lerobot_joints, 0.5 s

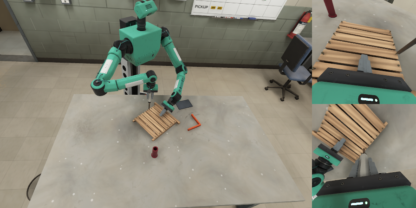R joints 67 57 -69 124 -100 98 -76, 467 -255 196, 0 -1 -100, -64 -77 0, 27. L joints 48 5 -69 70 84 -44 131, 581 -218 42, 0 -83 -56, -100 0 0, 0. Torso joints 643. Base. Camera 1141 -926 1127, -46 51 -73, 69 72 8
{"right_j1.pos": 66.6, "right_j2.pos": 56.8, "right_j3.pos": -68.7, "right_j4.pos": 124.1, "right_j5.pos": -100.0, "right_j6.pos": 98.2, "right_j7.pos": -75.9, "right_grip.pos": 24, "left_j1.pos": 48.1, "left_j2.pos": 4.5, "left_j3.pos": -69.0, "left_j4.pos": 70.5, "left_j5.pos": 83.9, "left_j6.pos": -44.2, "left_j7.pos": 131.3, "left_grip.pos": 0, "t1.pos": 643.0, "forward.pos": 0.0, "left.pos": 0.0, "turn_left.pos": 0.0}

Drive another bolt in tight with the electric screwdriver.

{"right_j1.pos": 66.7, "right_j2.pos": 56.8, "right_j3.pos": -68.6, "right_j4.pos": 124.0, "right_j5.pos": -99.9, "right_j6.pos": 98.2, "right_j7.pos": -76.0, "right_grip.pos": 13, "left_j1.pos": 48.1, "left_j2.pos": 4.3, "left_j3.pos": -69.6, "left_j4.pos": 69.7, "left_j5.pos": 83.4, "left_j6.pos": -44.5, "left_j7.pos": 131.6, "left_grip.pos": 0, "t1.pos": 642.5, "forward.pos": -0.1, "left.pos": -0.1, "turn_left.pos": 0.0}
